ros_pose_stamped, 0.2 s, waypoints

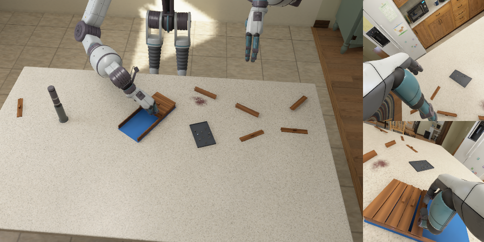R 577 -33 36, -15 12 -98, 59 81 0, 5, tips 25 39 133, 27 73 135, 9 56 79. L 520 417 440, 0 -1 -100, -100 0 0, 119, tips 21 14 152, 30 -130 154, 6 -130 154. Base. Camera 1721 210 1376, -63 -4 -77, -8 100 1
right_pose: {position: {x: 0.5768, y: -0.0334, z: 0.0356}, orientation: {x: -0.310, y: -0.946, z: -0.032, w: 0.091}}
right_gripper: {position: 0.0046}
right_thumb: {thumb_x: 0.0248, thumb_y: 0.0395, thumb_z: 0.1328}
right_index: {index_x: 0.0272, index_y: 0.0726, index_z: 0.1349}
right_middle: {middle_x: 0.0086, middle_y: 0.0562, middle_z: 0.0787}
left_pose: {position: {x: 0.5204, y: 0.4168, z: 0.4397}, orientation: {x: 0.707, y: -0.707, z: 0.002, w: 0.002}}
left_gripper: {position: 0.1190}
left_thumb: {thumb_x: 0.0214, thumb_y: 0.0135, thumb_z: 0.1519}
left_index: {index_x: 0.0299, index_y: -0.1296, index_z: 0.1536}
left_middle: {middle_x: 0.0057, middle_y: -0.1301, middle_z: 0.1545}
base: {forward: 0.0000, left: 0.0000, turn_left: 0.000}

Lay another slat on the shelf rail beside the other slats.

right_pose: {position: {x: 0.5756, y: -0.0334, z: 0.0316}, orientation: {x: -0.310, y: -0.946, z: -0.031, w: 0.095}}
right_gripper: {position: 0.0000}
right_thumb: {thumb_x: 0.0254, thumb_y: 0.0444, thumb_z: 0.1312}
right_index: {index_x: 0.0277, index_y: 0.0685, index_z: 0.1328}
right_middle: {middle_x: 0.0086, middle_y: 0.0563, middle_z: 0.0787}
left_pose: {position: {x: 0.5204, y: 0.4167, z: 0.4398}, orientation: {x: 0.707, y: -0.707, z: 0.002, w: 0.002}}
base: {forward: 0.0001, left: -0.0001, turn_left: 0.000}
